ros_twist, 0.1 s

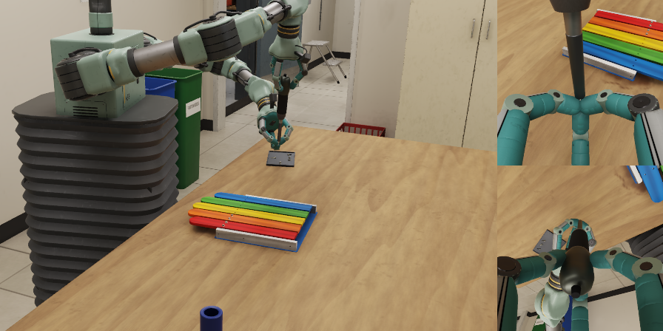R 535 58 1087, -6 22 -97, -99 -17 2, 28, tips 0 -25 144, 18 9 143, -18 10 143. L 528 99 894, 30 -81 -50, -77 -52 37, 0, tips 0 8 133, 6 -4 133, -7 -4 133. Base. Camera 621 -1565 1421, -10 94 -34, 99 12 2

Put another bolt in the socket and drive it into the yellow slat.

right_twist: {linear: {x: 0.000, y: 0.000, z: 0.000}, angular: {x: 0.00, y: 0.00, z: 0.00}}
right_gripper: {position: 0.013}
right_thumb: {thumb_x: 0.000, thumb_y: 0.000, thumb_z: 0.000}
right_index: {index_x: 0.000, index_y: 0.000, index_z: 0.000}
right_middle: {middle_x: 0.000, middle_y: 0.000, middle_z: 0.000}
left_twist: {linear: {x: 0.000, y: 0.000, z: 0.000}, angular: {x: 0.00, y: 0.00, z: 0.00}}
left_gripper: {position: 0.000}
left_thumb: {thumb_x: 0.000, thumb_y: 0.000, thumb_z: 0.000}
left_index: {index_x: 0.000, index_y: 0.000, index_z: 0.000}
left_middle: {middle_x: 0.000, middle_y: 0.000, middle_z: 0.000}
cmd_vel: {linear: {x: 0.000, y: 0.000}, angular: {z: 0.00}}
